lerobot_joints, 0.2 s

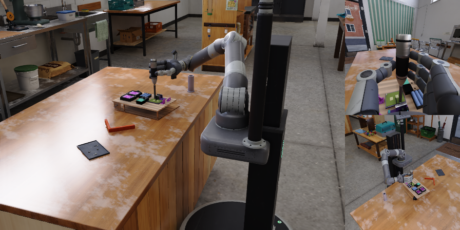R joints 81 59 43 78 8 114 -68, 555 -295 216, 46 89 1, 89 -46 -1, 28, tips 0 -27 176, 30 24 178, 0 24 177, -30 24 177. Torso joints 589. Base. Camera -206 1396 751, 34 -86 -39, -93 -36 -2
{"j1.pos": 81.5, "j2.pos": 59.3, "j3.pos": 43.3, "j4.pos": 78.1, "j5.pos": 8.0, "j6.pos": 114.0, "j7.pos": -67.5, "grip.pos": 18, "thumb_x.pos": 0.0, "thumb_y.pos": -27.0, "thumb_z.pos": 175.9, "index_x.pos": 30.3, "index_y.pos": 23.9, "index_z.pos": 178.1, "middle_x.pos": 0.0, "middle_y.pos": 24.0, "middle_z.pos": 177.0, "ring_x.pos": -30.3, "ring_y.pos": 24.0, "ring_z.pos": 177.4, "t1.pos": 588.5, "forward.pos": 0.0, "left.pos": 0.0, "turn_left.pos": 0.0}

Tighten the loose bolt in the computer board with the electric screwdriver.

{"j1.pos": 81.3, "j2.pos": 59.7, "j3.pos": 43.1, "j4.pos": 78.1, "j5.pos": 7.8, "j6.pos": 113.7, "j7.pos": -67.7, "grip.pos": 8, "thumb_x.pos": 0.0, "thumb_y.pos": -1.3, "thumb_z.pos": 166.5, "index_x.pos": 30.3, "index_y.pos": 8.1, "index_z.pos": 172.8, "middle_x.pos": 0.0, "middle_y.pos": 10.1, "middle_z.pos": 172.2, "ring_x.pos": -30.3, "ring_y.pos": 9.9, "ring_z.pos": 172.4, "t1.pos": 588.2, "forward.pos": 0.0, "left.pos": 0.0, "turn_left.pos": 0.0}
